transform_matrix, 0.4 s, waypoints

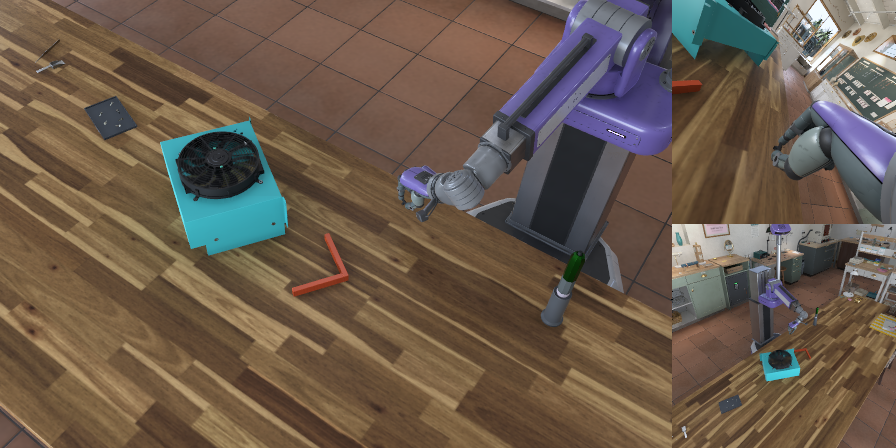R 506 -223 85, -10 -20 -97, -29 -93 23, 0, tips 16 37 122, 16 64 122, 7 33 74, -8 29 67, -17 31 60. Base. Camera 1499 287 1344, -52 -37 -77, -58 81 0
matrix: 0.952 -0.288 -0.105 0.506 -0.304 -0.931 -0.203 -0.223 -0.039 0.225 -0.974 0.085; gripper: 0.000; thumb: 0.016 0.037 0.122; index: 0.016 0.064 0.122; middle: 0.007 0.033 0.074; ring: -0.008 0.029 0.067; little: -0.017 0.031 0.060
base: 0.000 0.000 0.000

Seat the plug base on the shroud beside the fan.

matrix: 0.988 0.138 -0.073 0.522 0.096 -0.906 -0.412 -0.310 -0.123 0.400 -0.908 0.109; thumb: 0.017 0.043 0.119; index: 0.016 0.059 0.122; ring: -0.008 0.029 0.066; little: -0.016 0.031 0.061
